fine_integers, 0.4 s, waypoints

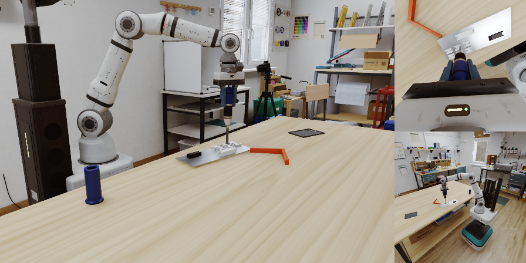R 370 -435 953, 0 0 -100, -89 46 0, 32. Base. Camera -601 -1089 1147, 74 62 -25, 64 -77 0
37016,-43483,95274,16376,-26808,-24,3246,0,0,0

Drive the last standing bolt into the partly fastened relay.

37204,-43485,94901,16379,-26809,-25,0,4,-2,0
